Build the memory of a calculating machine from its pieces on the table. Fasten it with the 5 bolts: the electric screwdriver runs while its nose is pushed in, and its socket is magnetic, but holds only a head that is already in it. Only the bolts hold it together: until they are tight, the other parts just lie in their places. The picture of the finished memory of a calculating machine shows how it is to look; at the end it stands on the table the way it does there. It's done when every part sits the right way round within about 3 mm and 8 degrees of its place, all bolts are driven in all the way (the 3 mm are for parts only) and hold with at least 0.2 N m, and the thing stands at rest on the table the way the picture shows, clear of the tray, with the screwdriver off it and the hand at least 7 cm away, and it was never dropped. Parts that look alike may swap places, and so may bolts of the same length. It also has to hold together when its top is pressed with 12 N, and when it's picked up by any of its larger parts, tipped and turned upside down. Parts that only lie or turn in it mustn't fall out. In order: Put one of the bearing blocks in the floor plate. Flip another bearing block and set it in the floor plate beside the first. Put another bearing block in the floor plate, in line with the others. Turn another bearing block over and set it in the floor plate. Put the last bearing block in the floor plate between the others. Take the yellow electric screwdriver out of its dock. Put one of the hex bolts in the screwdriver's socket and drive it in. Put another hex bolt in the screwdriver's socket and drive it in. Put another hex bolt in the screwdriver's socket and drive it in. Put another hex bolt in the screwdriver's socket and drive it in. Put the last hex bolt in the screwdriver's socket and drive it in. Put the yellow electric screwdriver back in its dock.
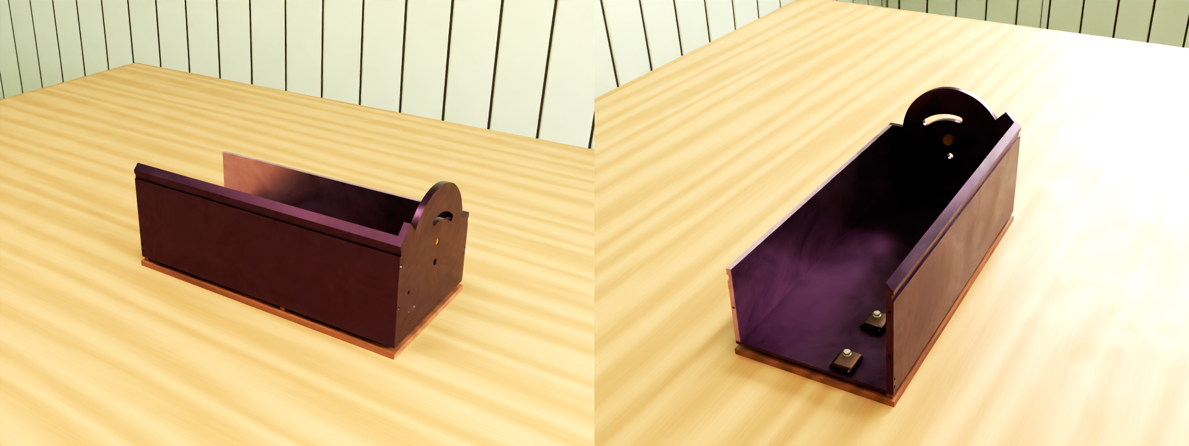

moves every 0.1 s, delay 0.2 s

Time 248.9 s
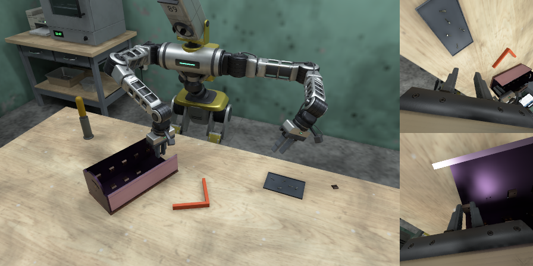C535 R458696490490599510430500428018e416613530 L580676469455589492418456463037e615626545

L555514487491505483500
L555512486491505483500
L554513487492505483500
L550513487493505483500
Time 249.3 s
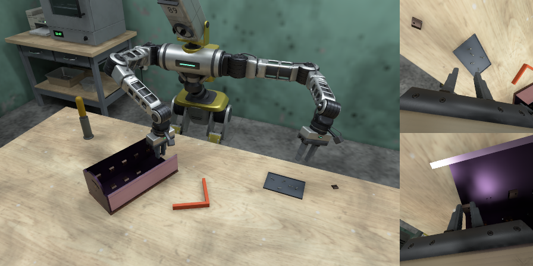C535 R458696490490599510430500428018e416613530 L606682462479596480406475476037e615626545

L545515487493504485500
L537517489494503488500
L529518492496503490500
L519517495497502493500
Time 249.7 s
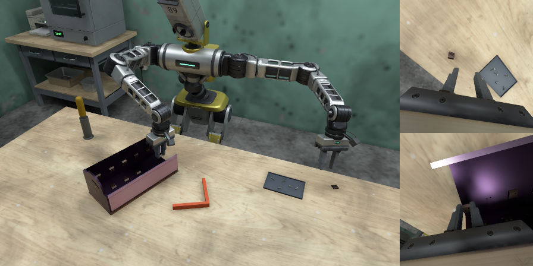C535 R458696490490599510430500428018e416613530 L624688457497596472402492483037e615626543

L512515497498501496500
L505511499
L501508500500500499500
L500504500
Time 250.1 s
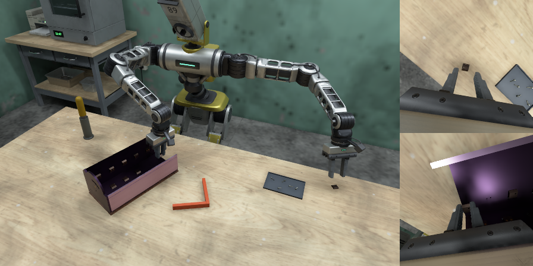C535 R458696490490599510430500428018e416613530 L631694455504595469401500486037e614626541

hold
L500500500
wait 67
R500503500
R499505500
